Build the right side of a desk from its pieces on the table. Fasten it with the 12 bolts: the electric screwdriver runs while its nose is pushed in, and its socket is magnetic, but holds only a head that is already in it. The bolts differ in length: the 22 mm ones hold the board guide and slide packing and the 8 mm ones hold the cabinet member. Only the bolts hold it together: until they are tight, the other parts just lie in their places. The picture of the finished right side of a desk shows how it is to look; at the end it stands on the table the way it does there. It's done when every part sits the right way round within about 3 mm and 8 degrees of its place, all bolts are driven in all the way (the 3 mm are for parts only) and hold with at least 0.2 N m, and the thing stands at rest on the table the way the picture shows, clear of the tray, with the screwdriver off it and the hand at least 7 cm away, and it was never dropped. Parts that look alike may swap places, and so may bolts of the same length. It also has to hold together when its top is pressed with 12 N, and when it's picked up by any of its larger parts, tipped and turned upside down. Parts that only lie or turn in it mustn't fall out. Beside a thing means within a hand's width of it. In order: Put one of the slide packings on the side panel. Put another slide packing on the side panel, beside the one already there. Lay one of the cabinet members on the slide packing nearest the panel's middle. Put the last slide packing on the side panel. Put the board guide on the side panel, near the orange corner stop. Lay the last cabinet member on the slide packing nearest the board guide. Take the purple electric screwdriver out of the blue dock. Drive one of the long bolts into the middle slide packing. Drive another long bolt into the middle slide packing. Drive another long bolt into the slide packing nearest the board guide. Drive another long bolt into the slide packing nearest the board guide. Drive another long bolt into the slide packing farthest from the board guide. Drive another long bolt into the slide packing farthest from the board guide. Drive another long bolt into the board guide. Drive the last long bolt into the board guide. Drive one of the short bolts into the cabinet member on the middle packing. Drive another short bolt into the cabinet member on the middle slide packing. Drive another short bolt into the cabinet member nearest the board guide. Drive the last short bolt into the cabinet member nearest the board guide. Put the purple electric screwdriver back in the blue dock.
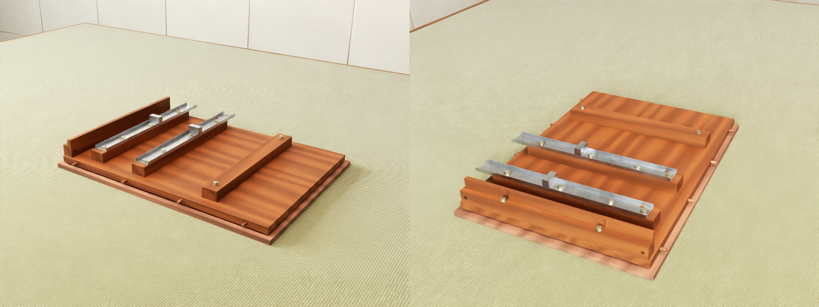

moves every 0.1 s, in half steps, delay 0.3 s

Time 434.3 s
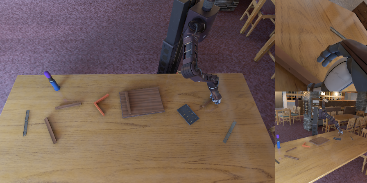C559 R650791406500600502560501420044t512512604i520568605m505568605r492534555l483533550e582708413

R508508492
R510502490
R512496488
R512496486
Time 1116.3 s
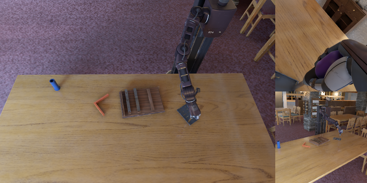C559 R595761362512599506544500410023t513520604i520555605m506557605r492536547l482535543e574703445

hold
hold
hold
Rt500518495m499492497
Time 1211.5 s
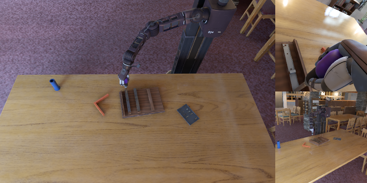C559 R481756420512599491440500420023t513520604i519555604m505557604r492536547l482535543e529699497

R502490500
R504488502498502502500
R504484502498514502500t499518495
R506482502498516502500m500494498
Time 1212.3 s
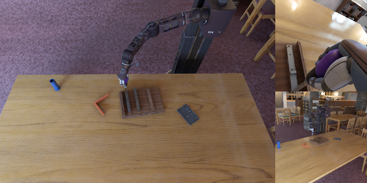C559 R481753420512599492445500416022t513522604i519556604m505558605r492536547l482535543e528698497

hold
hold
Rm499493497
hold
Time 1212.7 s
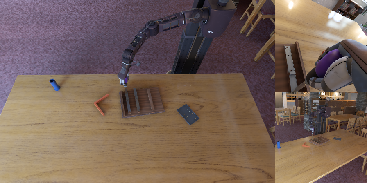C559 R481753420512599492444500417022t513522604i519556604m505558605r492536547l482535543e528698497

hold
hold
hold
hold
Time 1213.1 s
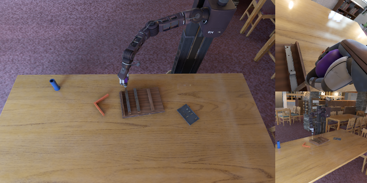C559 R481753420512599491444500417022t513522604i519556604m504558604r492536547l482535543e528698497

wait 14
Rt499516495
hold
hold
Rt500516495
Rm501492497
hold
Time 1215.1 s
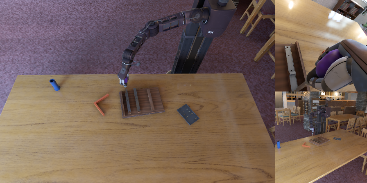C559 R481753420512599491444500417022t513522604i519556604m504558604r492536547l482535543e528698497

hold
hold
hold
Rt501516495
hold
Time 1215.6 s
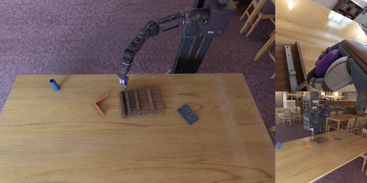C559 R481753420512599491444500417022t513522604i519556604m506558604r492536547l482535543e528698497

hold
hold
hold
Ri500497500
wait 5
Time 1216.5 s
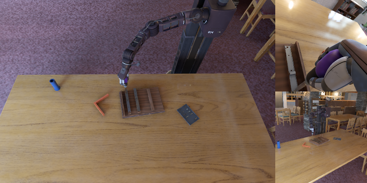C559 R481753420512599491444500417022t513522604i519556605m506558604r492536547l482535543e528698497

hold
Rt501516495m499492497
hold
Ri499496499
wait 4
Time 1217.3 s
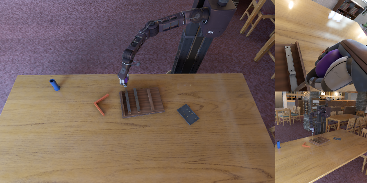C559 R481753420512599491444500417022t513522604i519555605m505558604r492536547l482535543e528698497

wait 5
R506490502
R510480502
R522472496500496500500
R540468489500490500500
R562470479500484500500
R582478475500478500500
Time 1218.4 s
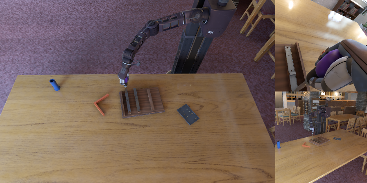C559 R482751420512599491444500417022t513522604i519555605m505558604r492536547l482535543e528696498

R596486471500472500500
R602492468500468500500
R600494467500468498500
R597496465500470498500
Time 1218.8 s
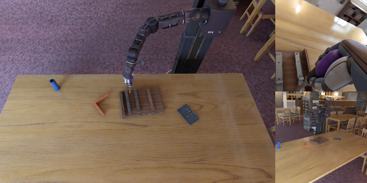C559 R494747415513599493454500411022t513522604i519555605m505558604r492536547l482535543e527693501

R597498465500470498500
R603498464500468500500
R605496464500468500500
R606496466500468500500
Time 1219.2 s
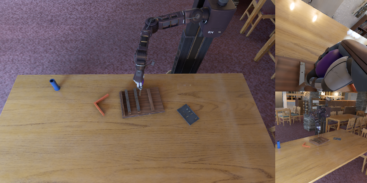C559 R513746409514599496474500404022t513522604i519555605m505558604r492536547l482535543e528696498

R604496466500468498500
R603498464500468498500e521528454
R605498464500466500500
R605498464500468500500
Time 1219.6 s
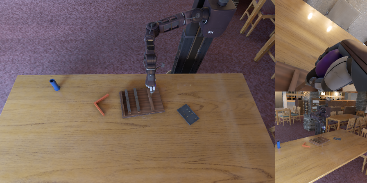C559 R533746402514599499495500400022t513522604i519555605m505558604r492536547l482535543e530702492

R605496464500468500500
R603496464500468500500
R603496464500466498500
R601496464500468498500
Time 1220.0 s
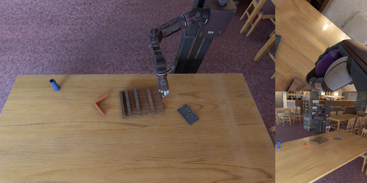C559 R554746395515599503517501401022t513522604i519555605m505558604r492536547l482535543e536708482

R601494464500470500500
R596494467500470500500
R596496469500470500500
R596498469500470500500
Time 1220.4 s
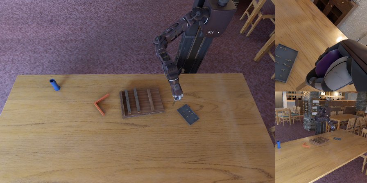C559 R574746387514599506538501408022t513522604i519555605m505558604r492536547l482535543e546712470

R592508471500472500500
R582520477498476500500
R560536485498482500500
R540544491498488500500
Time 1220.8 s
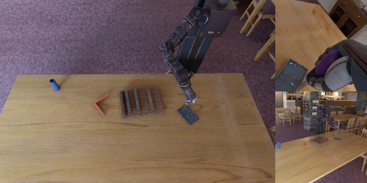C559 R594747380512599510558501419022t513522604i519556605m505558604r492536547l482535543e558713458

R520544496500494500500
R508534500
R502518502
R502506502
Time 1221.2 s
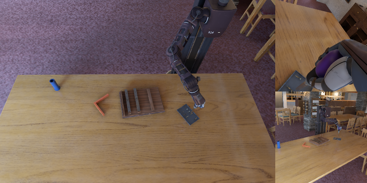C559 R603755378511599511566501424022t513522604i519556605m505558604r492536547l482535543e565716454

R502498502
hold
hold
Re496492500
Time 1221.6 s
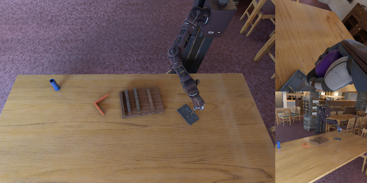C559 R603758377511599511566501425022t513522604i519556605m505558604r492536547l482535543e566717454

Re490484498
Re486474496
Re484470494
Re484466494
Re486466494
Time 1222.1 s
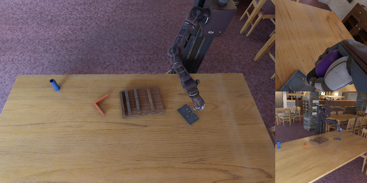C559 R603758378511599511566501425022t513522604i519555605m505558604r492536547l482535543e565715454

Re488466494
Re492472494
hold
hold
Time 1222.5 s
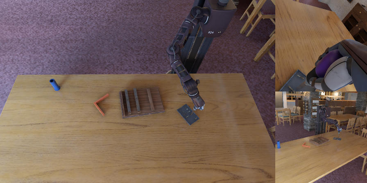C559 R603758377511599511566501424022t513522604i519555605m505558604r492536547l482535543e562708453

hold
hold
hold
hold
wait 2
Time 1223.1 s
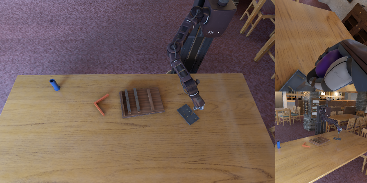C559 R603758377511599511566501425022t513522604i519555605m505558604r492536547l482535543e561706453

hold
Rt500515495
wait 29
R502498506
R502498508
R502500512
R502500512
R502502510t500515496
R502502508
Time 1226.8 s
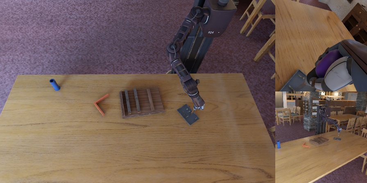C559 R603758378511599511566501425022t513522604i519555605m505558604r492536547l482535543e561707453

R502502506
R502502504
R502502502
hold
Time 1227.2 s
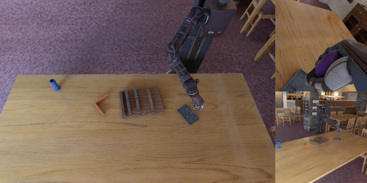C559 R603759380511599511566501424022t513522604i519555605m505558604r492536547l482535543e560707454

R502500502
R502500502
R502502502
hold
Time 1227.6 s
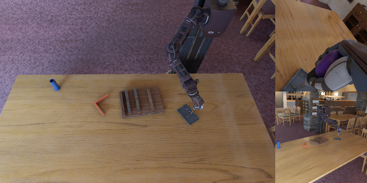C559 R603760380511599511566501425022t513522604i519555605m505558604r492536547l482535543e560707454

R502502502
hold
R502496502
hold
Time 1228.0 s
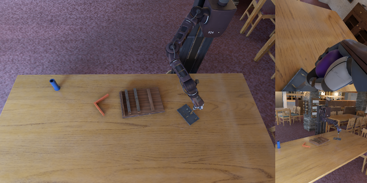C559 R603761380511599511566501425022t513522604i519555605m505558604r492536547l482535543e560708454

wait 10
Ri499495499
hold
hold
hold
hold
hold
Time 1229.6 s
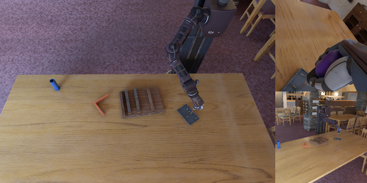C559 R603761380511599511566501425022t513522604i519555605m505558604r492536547l482535543e560708454

R502496498500510500500
R500498492500524500500
R498498484500534500500
R498498484498538500500
R498498484498538500500
R500498484498540502500
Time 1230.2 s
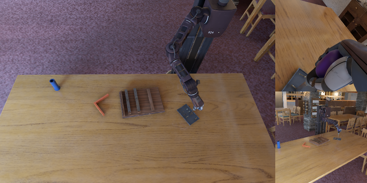C559 R603761378513599510555501417022t513522604i519555605m505558604r492536547l482535543e560708454

R500498482500540502500
R500498482500538500500
R504498488500536500500
R514498498500532500500
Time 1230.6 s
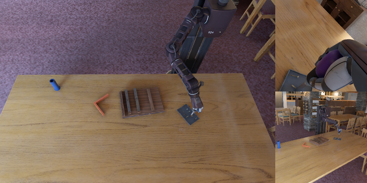C559 R602761374514599506531501405022t513522604i519555605m505558604r492536547l482535543e560707454

R522498510498528500500
R524498512498526500500
R524496512500526500500e506498496
R526496512500526500500
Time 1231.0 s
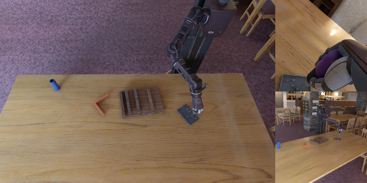C559 R604761372516599502510501400022t513522604i519555605m505558604r492536547l482535543e561707453

R524496510500526500500
R522496510500526500500
R522496512500526500500
R524496512500526500500
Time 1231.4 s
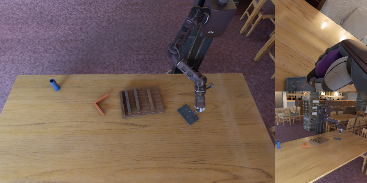C559 R608761374516599499492501400022t513522604i519555605m505558604r492536547l482535543e563707452

R522498510500526500500
R522496508500524500500
R524496502500518502500
R520496492
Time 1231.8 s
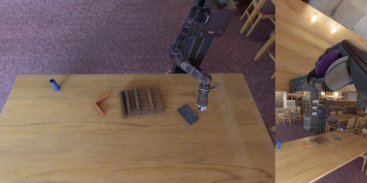C559 R612761376516599497474501403022t513522604i519555605m505558604r492536547l482535543e566709451

R516498490
Rt502515496
hold
hold
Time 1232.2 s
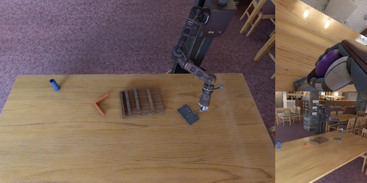C559 R616761374515599496467501406022t512522604i518555605m505558604r492536547l482535543e571710449

hold
hold
hold
hold
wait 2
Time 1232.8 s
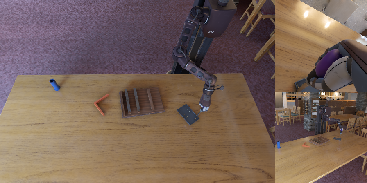C559 R616761374515599496467501406022t512522604i518555605m505558604r492536547l482535543e571710449

hold
hold
hold
hold
hold
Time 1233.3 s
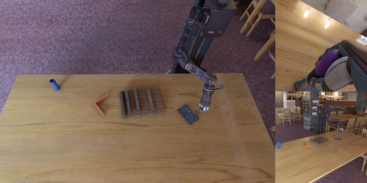C559 R616761374515599496467501406022t512522604i518555605m505558604r492536547l482535543e571710449

Rt502515496
hold
hold
Ri500495498
hold
hold
hold
hold
hold
Rt502515496
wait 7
R502496502
hold
R502494502
R500492502500500498500t502515496
R500490502
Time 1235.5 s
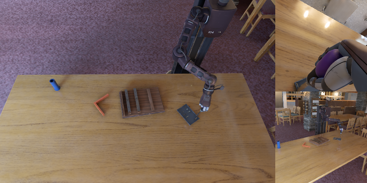C559 R616761374515599496467501406022t513522604i519555604m505558604r492536547l482535543e571710449

R500488502
R496486500500500498500
R492486498500500496500
R490488498498500496500
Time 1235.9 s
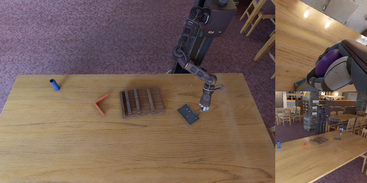C559 R616760374516599496467501406022t514522604i519555604m505558604r492536547l482535543e570709449

R488490496498500494500
R490494496
R490496498500500496500
Rt500515496
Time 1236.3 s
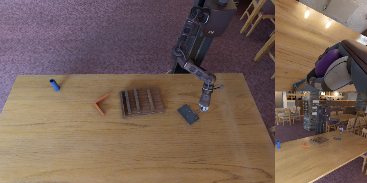C559 R614758373518598495467501406022t514522604i519555604m505558604r492536547l482535543e568709449

R500496502
Rm501492497
hold
hold
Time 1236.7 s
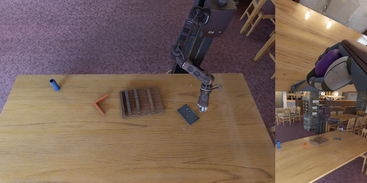C559 R612758373521598495467502406022t514522604i519555604m505558604r492536547l482535543e567709450

hold
hold
hold
hold
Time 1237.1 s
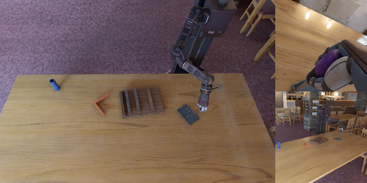C559 R612758373521598495467502406022t513522605i519555604m506558604r492536547l482535543e567709450

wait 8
Rt501515496m499492497
hold
hold
hold
hold
hold
hold
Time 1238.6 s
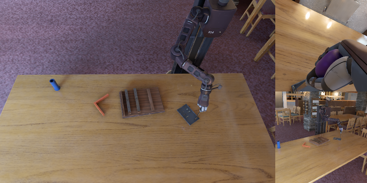C559 R612758373521598495467502406022t514522605i519555604m505558604r492536547l482535543e567709450

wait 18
Ri499496499
hold
hold
hold
hold
hold
hold
hold
Rt500515496
hold
hold
hold
hold
hold
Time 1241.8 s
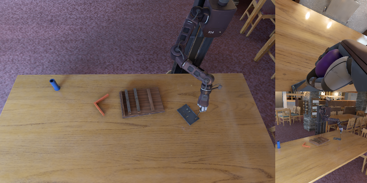C559 R612758373521598495467502406022t513522605i519555604m505558604r492536547l482535543e567709450

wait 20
R500496506498502500500
R496496508496506496500
R490498512494514492500e482502510
R484498516492520488500
R480500522490526484500
R478500528488530482500
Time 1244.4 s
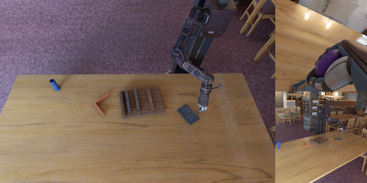C559 R612757373522597493465501406022t513522605i519555604m505558604r492536547l482535543e566709451

R474502526490530478500
R470502526490530476500
R470506524492530474500
R472508524492530474500
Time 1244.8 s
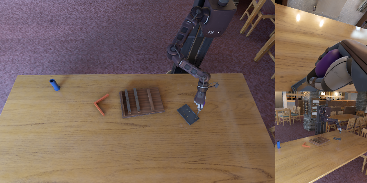C559 R608758377530594482449500414022t513522605i519555604m505558604r492536547l482535543e560712456

R474508524492528474500
R474508524494528474500
R474512524496528472500e474508532
R474514524496528470500
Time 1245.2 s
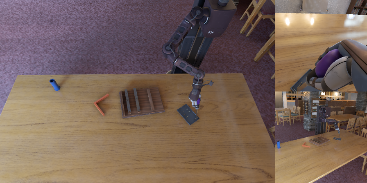C559 R602759381541586469433506426022t513522605i519555604m505558604r492536547l482535543e554716463

R472516522496526470500
R474514522498526470500
R474516520500524470500
R478516520500522470500
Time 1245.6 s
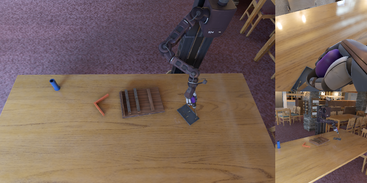C559 R597762385550576458422518440022t513522605i519555604m505558604r492536547l482535543e549718470

R478518520500522470500
R478520520500522468500m500491497
R478522520502522468500
R480522518504522468500
